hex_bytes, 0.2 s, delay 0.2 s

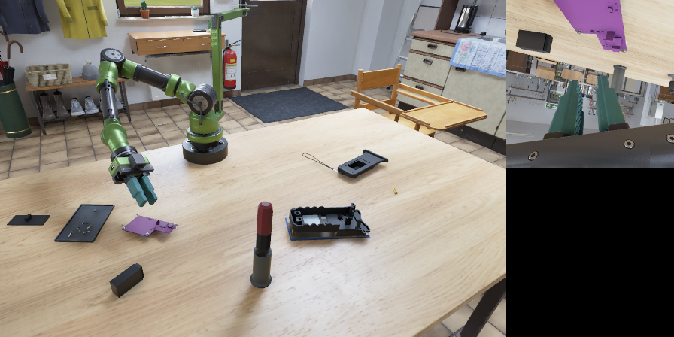R -254 491 651, 55 47 -69, 60 35 72, 20. Camera 584, 2 52 86, 100 -3 0

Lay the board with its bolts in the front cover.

7D48098146D68535CCC97
